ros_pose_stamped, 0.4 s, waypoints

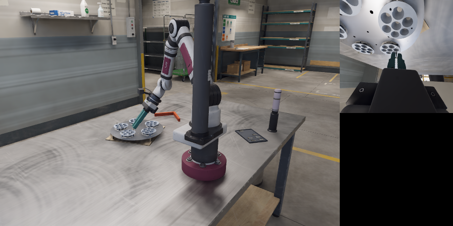R 385 2 80, 31 55 -78, -88 48 -2, 6. Camera -425 704 510, 61 -72 -33, -77 -64 -1
pose: {position: {x: 0.3851, y: 0.0021, z: 0.0798}, orientation: {x: -0.484, y: 0.809, z: 0.163, w: 0.291}}
gripper: {position: 0.0060}

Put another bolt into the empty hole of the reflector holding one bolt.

pose: {position: {x: 0.3853, y: 0.0026, z: 0.0728}, orientation: {x: -0.483, y: 0.809, z: 0.163, w: 0.294}}
gripper: {position: 0.0033}
